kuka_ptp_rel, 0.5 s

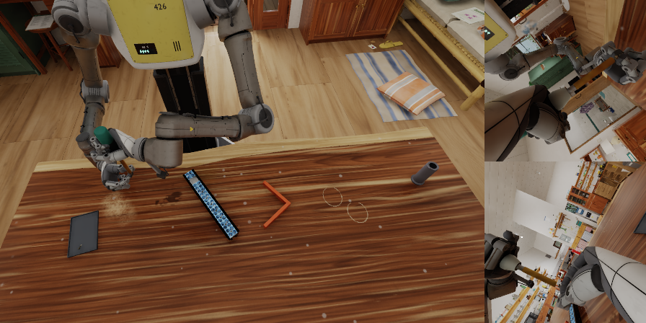R joints -14 20 -8 117 114 -28 9, 484 -134 159, 20 95 25, 98 -21 -2, 0, tips 19 44 122, 20 55 123, 7 48 72, -11 45 63. L joints 40 17 -37 110 103 -53 -136, 510 -191 310, 34 -94 -3, 94 34 3, 0, tips 22 -64 116, 22 -41 73, 6 -40 72, -11 -37 66. Torso joints 764. Base. Camera 954 203 869, -56 4 -83, 11 99 -2

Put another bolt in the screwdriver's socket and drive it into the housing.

R: PTP_REL {A1 0.03, A2 0.67, A3 -0.54, A4 0.99, A5 -0.68, A6 1.09, A7 1.16}
L: SET_ring({ring_x 0.2, ring_y -0.1, ring_z -0.9})
